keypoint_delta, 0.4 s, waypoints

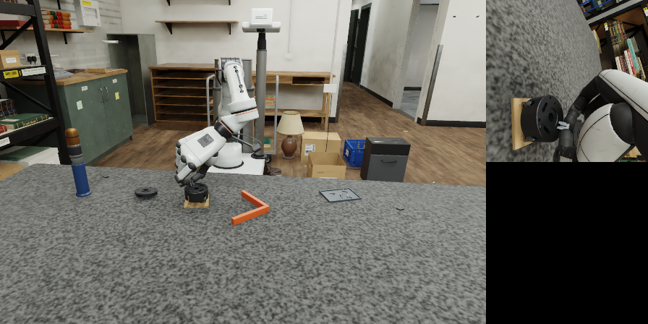R -175 431 912, -41 87 28, -64 -5 -77, 0, tips 25 51 154, 26 80 156, 9 64 89, -14 61 79, -31 60 72. Base. Camera 487, 0 36 93, 100 -1 0

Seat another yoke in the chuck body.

R515514485470472526470472526t502513493i503486493m500500500r500500500l501500500 B500500500
